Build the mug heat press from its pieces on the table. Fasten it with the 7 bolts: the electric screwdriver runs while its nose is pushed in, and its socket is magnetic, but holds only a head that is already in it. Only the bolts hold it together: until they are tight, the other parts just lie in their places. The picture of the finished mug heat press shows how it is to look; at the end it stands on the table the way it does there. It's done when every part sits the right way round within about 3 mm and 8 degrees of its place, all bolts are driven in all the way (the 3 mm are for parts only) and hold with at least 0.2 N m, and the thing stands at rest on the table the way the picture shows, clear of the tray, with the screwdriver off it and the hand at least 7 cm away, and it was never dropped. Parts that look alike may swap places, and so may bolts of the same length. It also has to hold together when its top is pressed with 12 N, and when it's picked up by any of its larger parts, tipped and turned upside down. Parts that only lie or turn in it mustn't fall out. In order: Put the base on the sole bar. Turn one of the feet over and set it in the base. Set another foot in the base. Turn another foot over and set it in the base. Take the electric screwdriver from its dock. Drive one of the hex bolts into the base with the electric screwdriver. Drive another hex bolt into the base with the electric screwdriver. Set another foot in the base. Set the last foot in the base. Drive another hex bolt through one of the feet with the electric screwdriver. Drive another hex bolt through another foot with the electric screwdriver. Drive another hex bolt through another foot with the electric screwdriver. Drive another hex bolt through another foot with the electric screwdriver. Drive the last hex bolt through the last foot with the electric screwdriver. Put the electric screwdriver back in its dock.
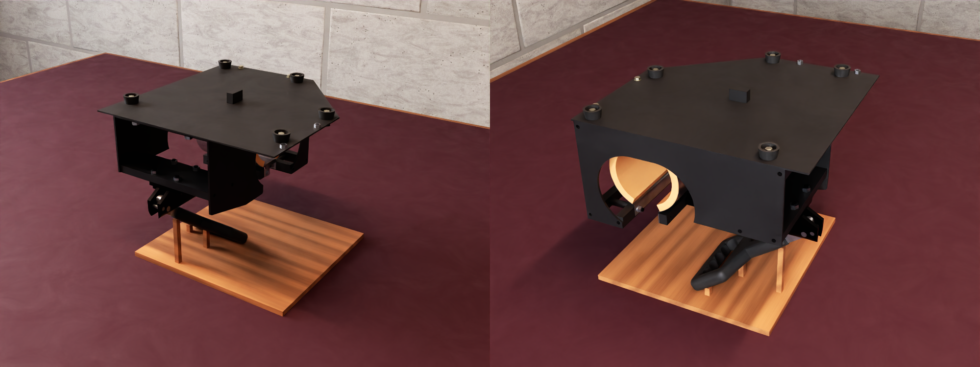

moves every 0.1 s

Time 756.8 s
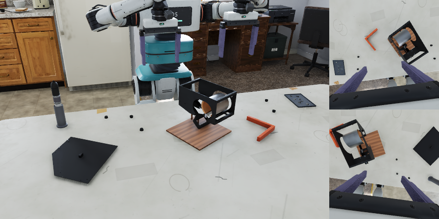C528 R497599531500600501403500476128e432560556 L577594542500600499403500476128e613550604

hold
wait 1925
B507500499
R499500500 L499500499 B521500497
R497501498500501500500 L498501496 B535500494
R497502497 L497502495501501500500 B539500493
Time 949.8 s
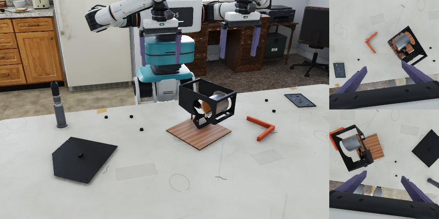C528 R497598524500600500403500477128e433560549 L578594533500600499403500477128e614550595

R498501499 B532500495
L500499502 B517500498
R502498503 L502498504
R503499502500499500500 L502499504499499500500
L502500502
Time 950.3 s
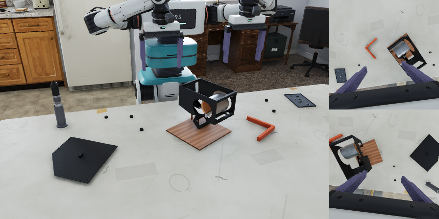C528 R498599515500600501403500478128e434560541 L579594524500600499402500478128e616550585

R502500499 L502501500
hold
hold
hold
hold
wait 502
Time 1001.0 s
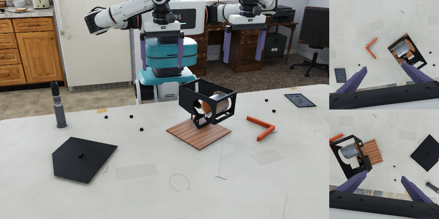C528 R499599515500600501403500477128e435560541 L579594524500600499402500478128e616550585

R501500500500500499500
R504501502501501498500
R508502503502501496500
R512503504502502494500e497501501
R515504506503503492500
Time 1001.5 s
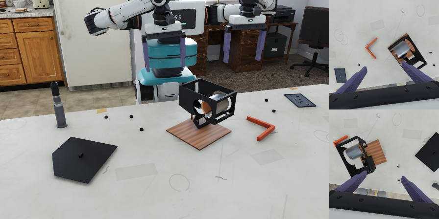C528 R502600516506600503402506479128e434561541 L579594524500600499402500478128e616550585

R518503508504503490500e494502501
R521502509505504488500
R525500511507506487500e493503501
R528499512508506485500e492503502
R530496513509508483500e491505502
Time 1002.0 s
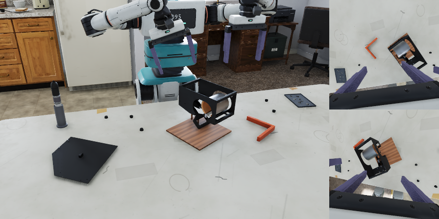C528 R516600522532594513406533492128e431562542 L579595524500600499402500478128e616550585

R532492514511509482500e490507502
R534486515513510481500e490505503
R534482514516512480500e489507503
R533476511518514479500e488508504
R532471508520516478500e486507505
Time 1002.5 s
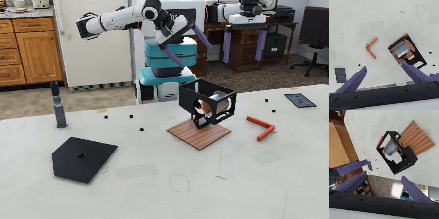C528 R535591529568569525427562527128e425565544 L579595524500600499402500478128e616550585

R529467503522517478500e487510505
R525460497524518478500e487507505 Le501496500
R520458490527520478500e486508505
R515458481529521478500e485508506
R508460472531522479500
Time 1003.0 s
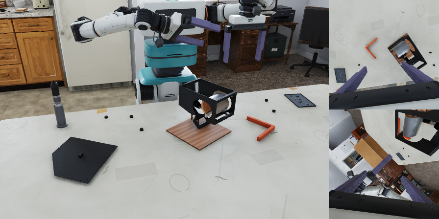C528 R546569524596523516474555579128e418570547 L579594524500600499402500478128e616550585

R500461463533523479500e486509507
R491466455534523479500e485507508
R483475448535524479500
R481487450537523480500
R490500468539518483500
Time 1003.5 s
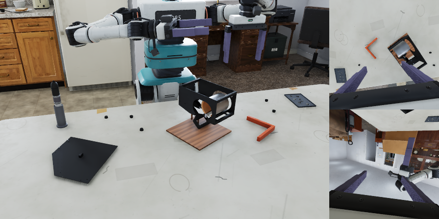C528 R540555499596488475524490596128e410575551 L579594524500600499402500478128e616550585

R504514489539513488500
R506524490540513490500e504494497
R495530473543517491500e506499497 Le501498500
R483538459545522492500
R470540453544527491500
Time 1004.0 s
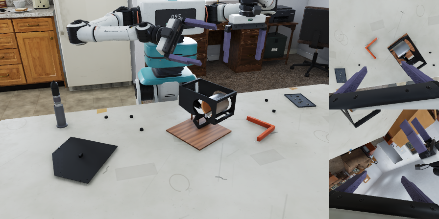C528 R536571485580506440541421546128e412573550 L579594524500600499402500478128e616549585

R451537440542533488500e504497497
R424519419539542481500
R400508413535549475500
R389508427532551471500e503497499
R392515448528549470500
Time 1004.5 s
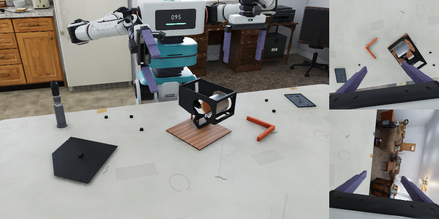C528 R488580446523539411497409459128e413572549 L579594524500600499402500478128e616550585

R402520467524545471500
R414526482522542472500
R425526493520540474500e505496497
R435527503518538476500
R444526511517536477500
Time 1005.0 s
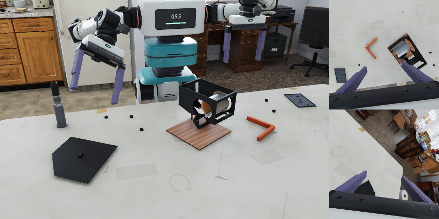C528 R446595440488571430423449461128e415571548 L579594524500600499402500478128e617549585

R453527517516533479500
R461525520515530481500
R469523522514528483500
R476520522513525485500
R482517522512522487500
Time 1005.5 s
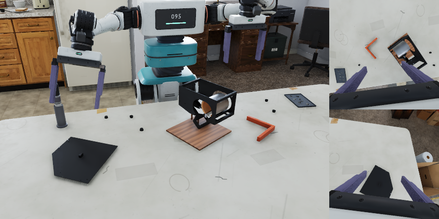C528 R428608452487591460401486502128e416571547 L579594524500600499402500478128e617549585

R487515521511520489500
R490512519510517491500
R492510516509513493500
R495507513507510494500
R497505510505508496500
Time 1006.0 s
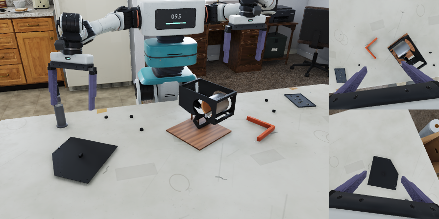C528 R424613461493597478404499527128e417571547 L579594524500600499402500478128e617549585

R498503506503506498500
R499501503
hold
hold
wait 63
R500502499 L501503501500500500497
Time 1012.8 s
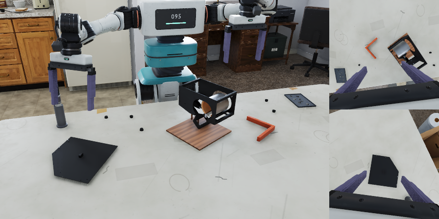C528 R423614462493598480405500531128e417571547 L579594524500600499402500478128e617549585

R499505498 L503508502
R499510498501500500491 L507515505499499500476
R499517499 L512521509498498499500e518507515
R500523500500500500463 L518525516496496499460
R500528500 L522527524494494499460
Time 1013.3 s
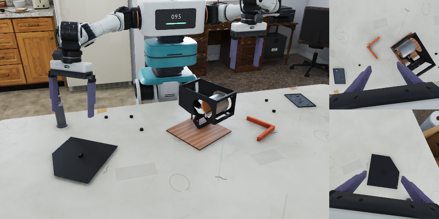C528 R423621462493598481405499531128e417575547 L584603528502600495403500475084e625553592

R500533500500500499460 L524527531494493499460
R500537500500500499460e494515505 L524524536494493498476
R499539501500500500460 L524521539495494498500
R499540502500500500460 L523519540496496499500e523510547
R500539501499500500479 L523519539498497499500
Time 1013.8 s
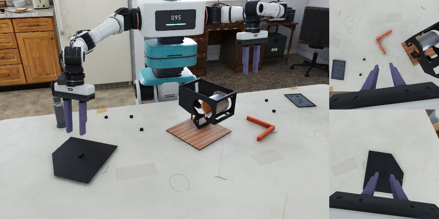C528 R423642462494598481405500531033e415583549 L598616548506599484407499464040e641561616

R500535501 L523521537499498499500
R500530500500500500500 L522521533
R501523500 L518519528
R501518501 L513516521501499500500
R501512500 L509512514
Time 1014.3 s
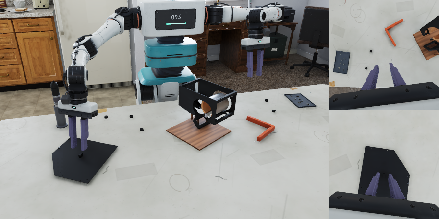C528 R423657462494598481405500531032e417590550 L608627565507598483408500461040e646567638

R500508500 L505508508
hold
hold
hold
hold
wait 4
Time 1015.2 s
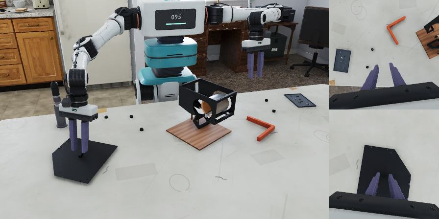C528 R423659462494598481405500531032e417590550 L610629567507598484408500461040e646568640

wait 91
R501501500
R501503500
R500505500500500501500
R500506501
R500507501
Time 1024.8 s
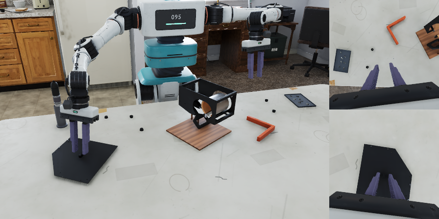C528 R423661463493598481405499531032e417591550 L610629567507598484408500461040e646568640

R500509500
R500509499
R500506499
R500503499
hold
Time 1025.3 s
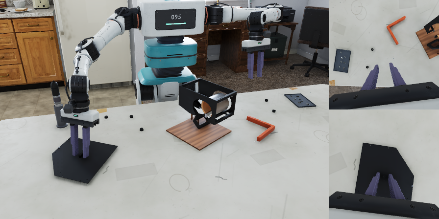C528 R423665462493598481405499531032e419592550 L610629567507598484408500461040e646568640

hold
R500500500500500500468
hold
hold
hold
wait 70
